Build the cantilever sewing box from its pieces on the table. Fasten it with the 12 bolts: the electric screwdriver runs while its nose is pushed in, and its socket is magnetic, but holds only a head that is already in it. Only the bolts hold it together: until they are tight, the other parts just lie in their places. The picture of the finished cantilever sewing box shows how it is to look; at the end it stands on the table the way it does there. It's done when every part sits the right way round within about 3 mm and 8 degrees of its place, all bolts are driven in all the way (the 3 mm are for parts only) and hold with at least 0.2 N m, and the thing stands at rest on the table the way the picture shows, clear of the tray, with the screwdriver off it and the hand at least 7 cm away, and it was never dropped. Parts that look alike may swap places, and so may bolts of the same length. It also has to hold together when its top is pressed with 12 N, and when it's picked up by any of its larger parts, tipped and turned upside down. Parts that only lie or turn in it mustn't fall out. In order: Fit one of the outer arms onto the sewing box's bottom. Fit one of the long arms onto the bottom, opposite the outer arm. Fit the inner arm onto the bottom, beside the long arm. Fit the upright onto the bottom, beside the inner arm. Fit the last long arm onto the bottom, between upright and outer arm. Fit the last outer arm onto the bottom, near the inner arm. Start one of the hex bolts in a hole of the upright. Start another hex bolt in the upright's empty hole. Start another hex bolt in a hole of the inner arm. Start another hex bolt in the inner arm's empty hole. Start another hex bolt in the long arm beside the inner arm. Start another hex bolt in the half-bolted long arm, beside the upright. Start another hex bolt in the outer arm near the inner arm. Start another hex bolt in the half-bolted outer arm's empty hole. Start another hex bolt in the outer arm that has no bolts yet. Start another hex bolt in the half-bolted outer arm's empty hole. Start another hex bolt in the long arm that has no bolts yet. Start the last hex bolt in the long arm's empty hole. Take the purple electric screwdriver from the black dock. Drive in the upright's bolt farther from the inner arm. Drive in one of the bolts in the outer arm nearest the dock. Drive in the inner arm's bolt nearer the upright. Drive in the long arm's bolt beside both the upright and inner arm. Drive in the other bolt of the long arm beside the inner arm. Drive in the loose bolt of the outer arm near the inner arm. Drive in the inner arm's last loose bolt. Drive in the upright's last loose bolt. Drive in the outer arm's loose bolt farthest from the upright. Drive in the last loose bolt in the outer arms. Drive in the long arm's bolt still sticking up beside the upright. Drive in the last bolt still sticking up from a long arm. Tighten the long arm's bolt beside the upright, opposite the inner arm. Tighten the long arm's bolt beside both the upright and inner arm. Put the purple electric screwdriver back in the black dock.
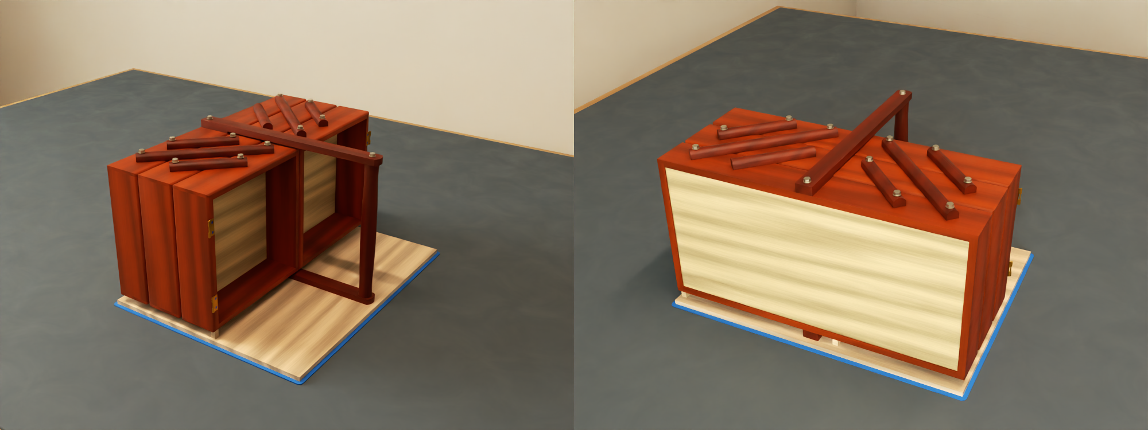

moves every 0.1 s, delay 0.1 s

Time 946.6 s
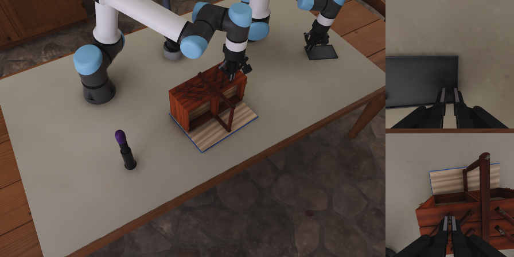C557 R538729464500600500413500451005 L649774556489599499401489492013

hold
R500501500
hold
hold
hold
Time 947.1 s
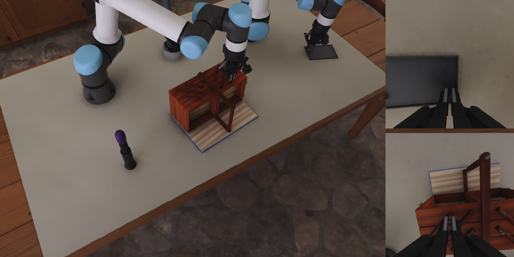C557 R538730464500600500413500451005 L649774556489599499401489492005

hold
L502500500
L504500499
L507501499
L507501499
L506501499
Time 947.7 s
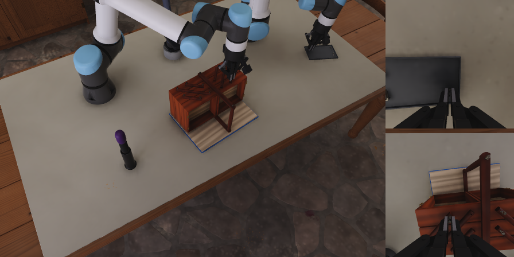C557 R538729464500600500413500451005 L652774555489599499401489492005

L504501499500500500507
hold
hold
hold
hold
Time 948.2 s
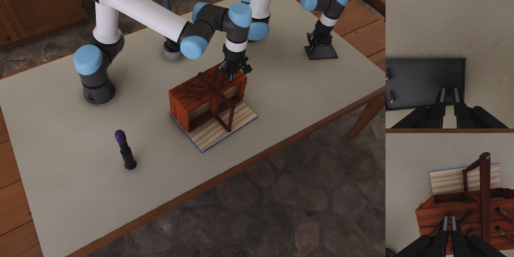C557 R538729464500600500413500451005 L653774555489599499401489492013

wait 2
L500499500
L500497500500500500497
L500493500500500499500
L500489501501500498500
L500485504501500495500
L500483506500500493500
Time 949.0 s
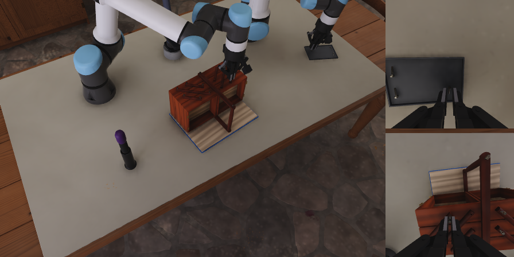C557 R538729464500600500413500451005 L653770556493600500401493492010

L500485506500500494500
L500490504501500496500
L499496502
hold
L500500500500500500500
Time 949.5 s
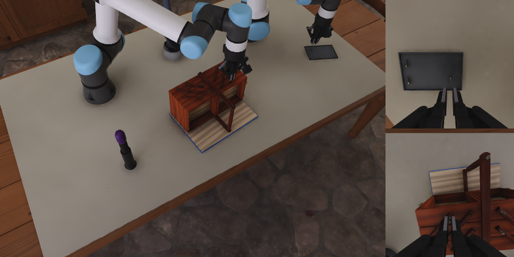C557 R538729464500600500413500451005 L653765558500600500400500492010

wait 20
R500500500500496500500 L500501500
R500501500500488500500 L500503500
R500502500499477500500 L500507500
R500503500499465500500 L500513500
R500503500500457500500 L499516500
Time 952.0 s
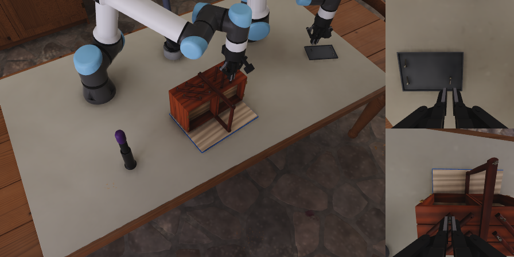C557 R538730464500600500428500430005 L653768558500600500400500492010

R500503500500455500500 L499515500
R500503500499454500500 L499513501
R500502500499454500500 L500509501
R500502500500454500500 L501505500
R500502500500454500500 L500504499
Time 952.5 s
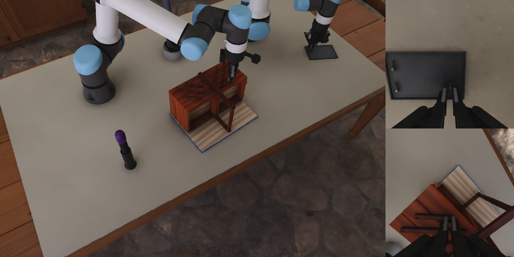C557 R538731464500600500505500400005 L653774558500600500400500492010

R500502500499453500500
R500502500499454500500 L500501500
R500502499500455500500 L500500500500500500497
R500502499500454500500
R500502499499454500500 L500500500500500500493
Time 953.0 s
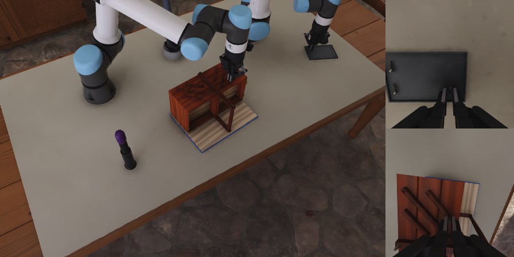C557 R538731464500600500585500447005 L653775558500600500400500492003

R500502499499453500500
R500502499499453500500
R500502499499454499500
R500502499499454499500
R500500500500518501500 L500500500
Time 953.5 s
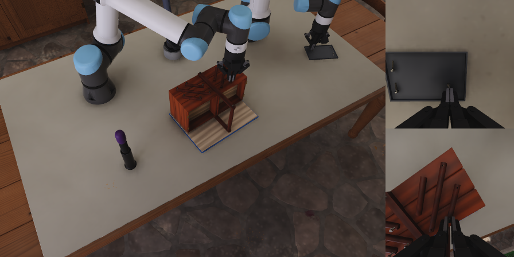C557 R538731464500600500598500522005 L653774558500600500400500492000

hold
hold
hold
hold
hold
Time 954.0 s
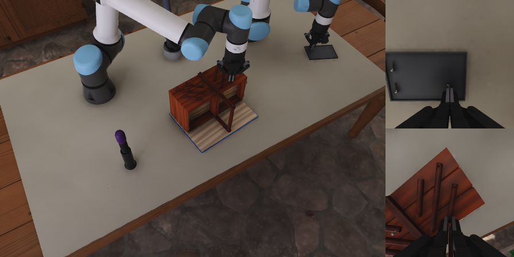C557 R538731464499600500600501498005 L653774558500600500400500492000

hold
hold
hold
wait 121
R500500500500499500500
R500500500500495500500 L500499500
